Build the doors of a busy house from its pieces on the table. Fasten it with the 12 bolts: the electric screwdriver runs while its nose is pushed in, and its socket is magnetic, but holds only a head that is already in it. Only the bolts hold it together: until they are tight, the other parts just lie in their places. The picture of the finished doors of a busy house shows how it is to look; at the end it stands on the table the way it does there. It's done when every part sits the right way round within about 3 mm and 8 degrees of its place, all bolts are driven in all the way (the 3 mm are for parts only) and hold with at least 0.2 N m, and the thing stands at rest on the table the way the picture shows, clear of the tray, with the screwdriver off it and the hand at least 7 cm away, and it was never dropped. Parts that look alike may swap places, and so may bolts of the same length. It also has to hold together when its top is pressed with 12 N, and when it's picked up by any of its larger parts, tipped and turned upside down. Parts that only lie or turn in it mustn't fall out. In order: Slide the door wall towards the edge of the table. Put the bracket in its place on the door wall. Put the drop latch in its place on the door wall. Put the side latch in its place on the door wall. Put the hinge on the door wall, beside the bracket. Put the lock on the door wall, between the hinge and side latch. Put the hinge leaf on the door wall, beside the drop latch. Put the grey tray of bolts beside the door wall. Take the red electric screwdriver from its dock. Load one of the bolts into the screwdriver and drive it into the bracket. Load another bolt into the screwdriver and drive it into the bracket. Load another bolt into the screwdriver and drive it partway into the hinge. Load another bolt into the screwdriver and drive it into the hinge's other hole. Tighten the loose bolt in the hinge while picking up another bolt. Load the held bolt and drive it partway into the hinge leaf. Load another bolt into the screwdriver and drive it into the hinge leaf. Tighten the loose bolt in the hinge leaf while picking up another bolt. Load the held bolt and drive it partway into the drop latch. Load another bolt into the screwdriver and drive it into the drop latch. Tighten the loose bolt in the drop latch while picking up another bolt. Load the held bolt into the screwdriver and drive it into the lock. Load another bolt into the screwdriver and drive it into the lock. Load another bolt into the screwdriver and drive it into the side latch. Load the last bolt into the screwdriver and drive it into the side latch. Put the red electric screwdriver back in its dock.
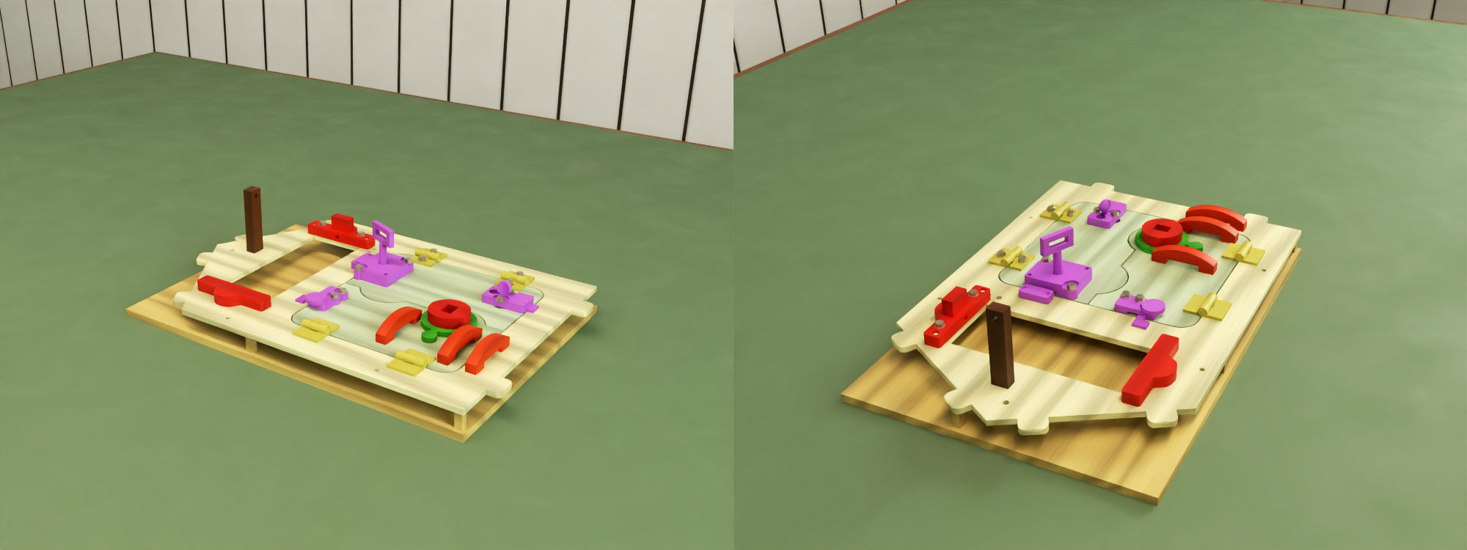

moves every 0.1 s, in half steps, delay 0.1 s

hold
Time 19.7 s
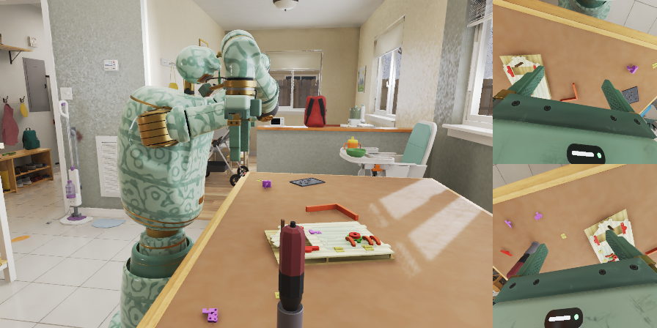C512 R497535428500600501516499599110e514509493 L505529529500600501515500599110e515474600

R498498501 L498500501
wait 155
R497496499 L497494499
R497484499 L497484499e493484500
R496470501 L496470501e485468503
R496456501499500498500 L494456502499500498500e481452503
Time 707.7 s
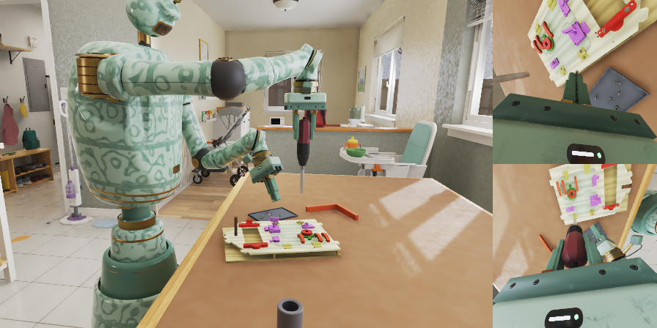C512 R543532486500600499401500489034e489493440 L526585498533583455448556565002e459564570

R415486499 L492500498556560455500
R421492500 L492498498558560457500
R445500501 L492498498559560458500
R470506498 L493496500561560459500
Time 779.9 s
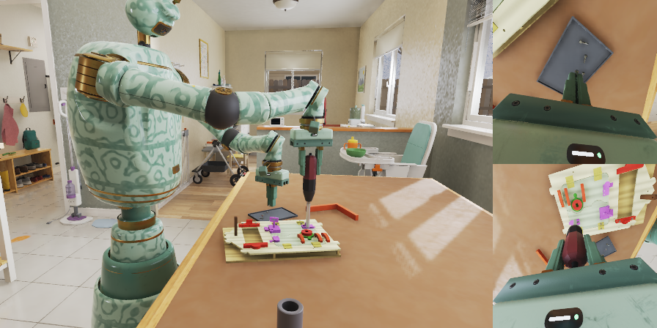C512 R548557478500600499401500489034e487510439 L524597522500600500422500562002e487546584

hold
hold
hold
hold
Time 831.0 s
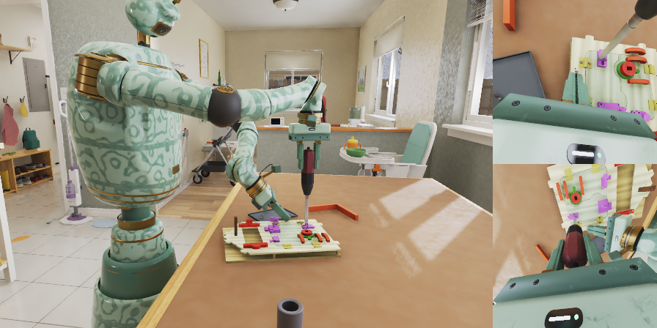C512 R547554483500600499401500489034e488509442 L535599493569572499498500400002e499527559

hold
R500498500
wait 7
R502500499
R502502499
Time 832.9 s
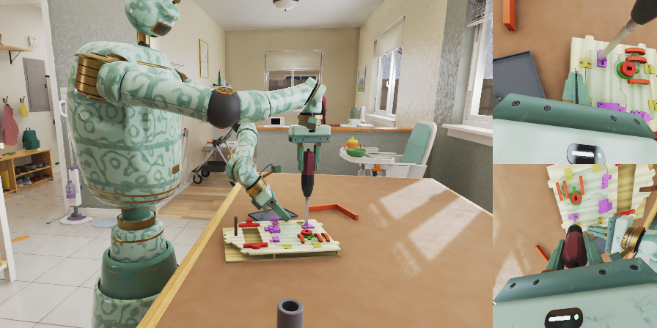C512 R547555483500600499401500489034e487509442 L535599493569572499498500400002e499527559

hold
hold
hold
hold
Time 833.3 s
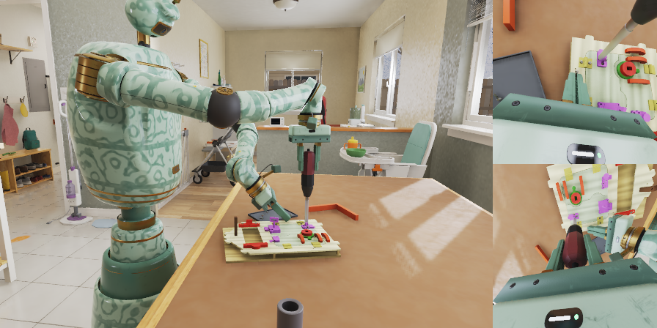C512 R547555483500600499401500489034e487509442 L535599493569572499498500400002e499527559

hold
R502508499
hold
R502508499
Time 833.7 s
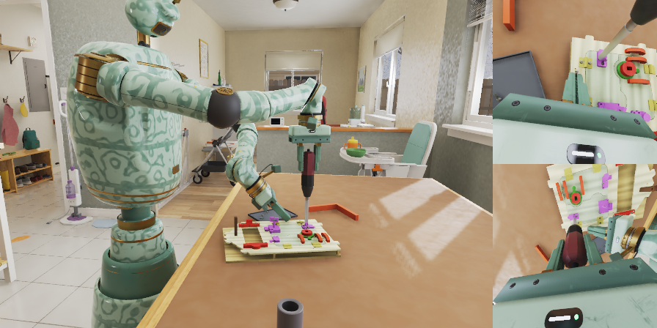C512 R547555483500600499401500489034e487509442 L535599493569572499498500400002e499527559

R502508499
R502508499
R502508499
hold
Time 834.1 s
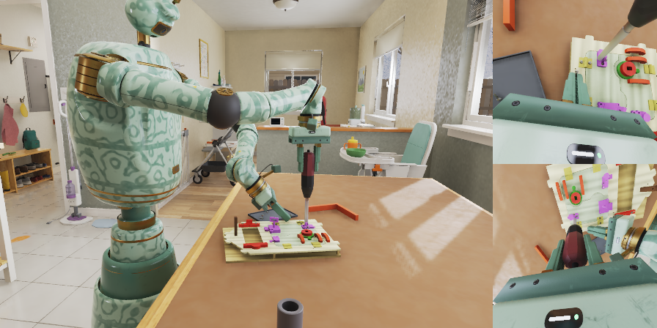C512 R547556483500600499401500489034e487510443 L535599493569572499498500400002e499527559

R501508497
R501510497
hold
R502508499
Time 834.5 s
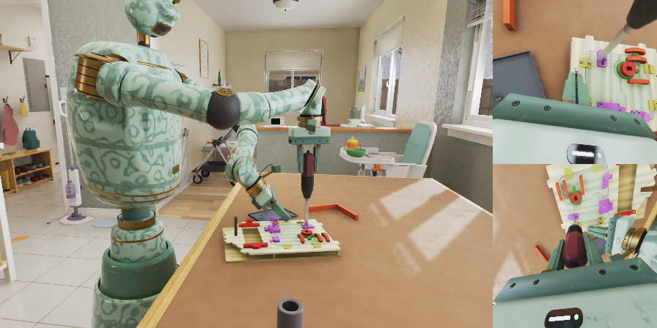C512 R547556483500600499401500489034e487510442 L535599493569572499498500400002e499527559

R502508499
hold
R502510499
hold
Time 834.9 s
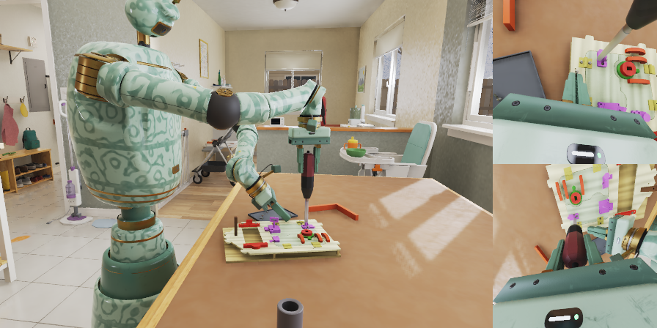C512 R547557483500600499401500489034e487510443 L535599493569572499498500400002e499527559

hold
hold
R501510497
hold
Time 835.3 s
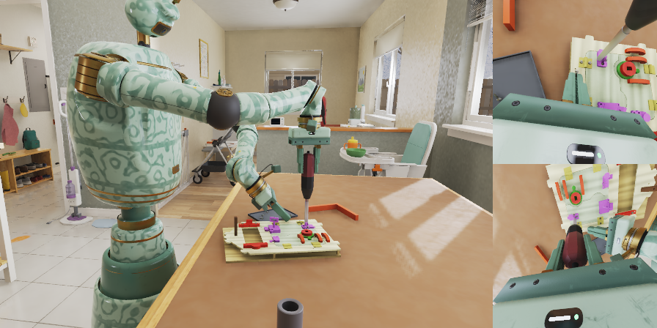C512 R547557483500600499401500489034e487510443 L535599493569572499498500400002e499527559

hold
hold
R502510499
hold
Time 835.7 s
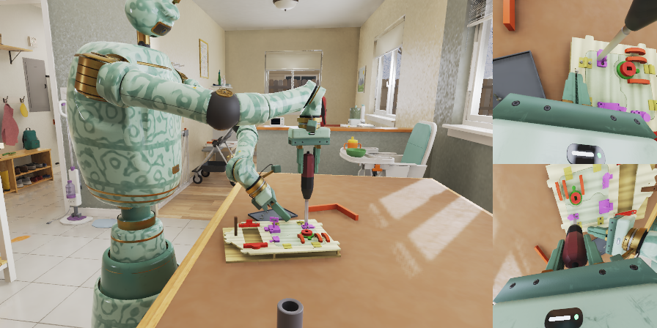C512 R547557483500600499401500489034e487511442 L535599493569572499498500400002e499527559

hold
hold
hold
hold
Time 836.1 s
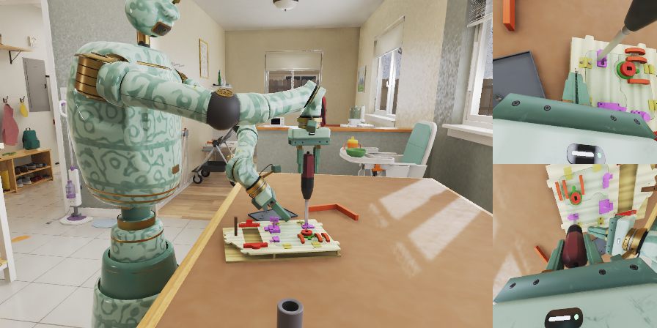C512 R547557483500600499401500489034e487511443 L535599493569572499498500400002e499527559

hold
hold
hold
R502510499
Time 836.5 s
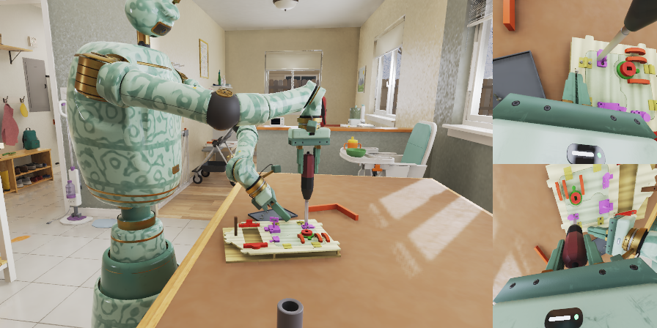C512 R547557483500600499401500489034e487511443 L535599493569572499498500400002e499527559

hold
hold
hold
hold
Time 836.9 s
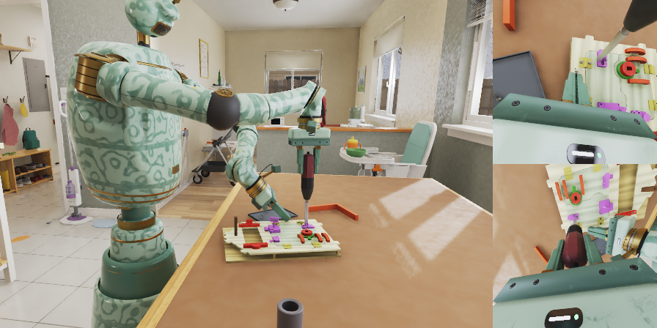C512 R547557483500600499401500489034e487511443 L535599493569572499498500400002e499527559

hold
hold
R501510497
hold
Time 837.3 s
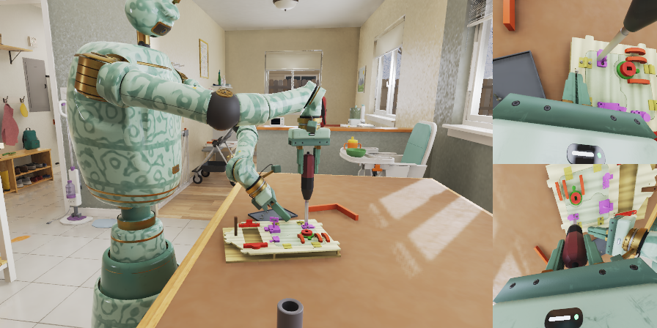C512 R547557483500600499401500489034e487511443 L535599493569572499498500400002e499527559

hold
R502510499
hold
hold
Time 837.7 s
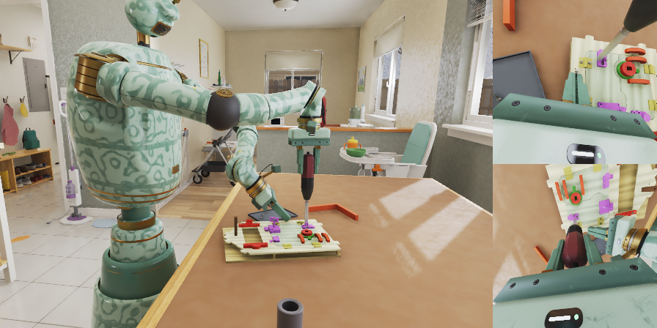C512 R547557483500600499401500489034e487511443 L535599493569572499498500400002e499527559

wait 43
R502508499
R502504499
R502496499
R501486497
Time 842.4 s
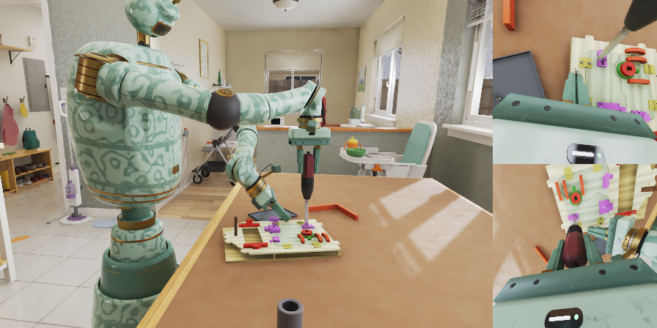C512 R547557483500600499401500489034e487510443 L535599493569572499498500400002e499527559

R501472497
R502450499
R500432500 L499508503
R499420503 L499500503
